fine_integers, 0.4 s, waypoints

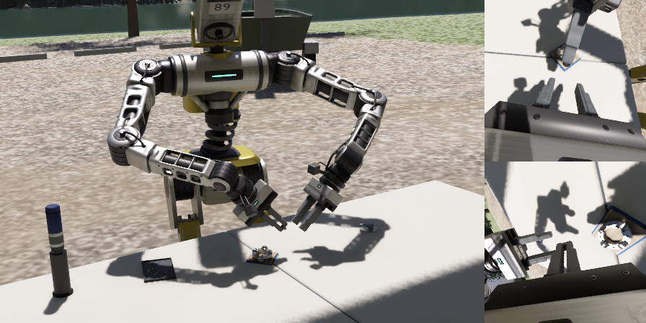R 474 37 847, 0 70 -71, 1 -71 -70, 7. L 466 97 839, 0 -67 -75, -100 -3 2, 39. Base. Camera 1839 -477 1435, -92 28 -27, 30 95 -3
47401,3652,84657,-23645,-109,-14,674,46608,9704,83934,18321,-17563,6738,3901,0,0,0

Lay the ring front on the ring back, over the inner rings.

47907,1922,84157,-25529,-3352,-693,18,44230,18834,84934,21397,-17214,4325,5899,-3,-3,-2
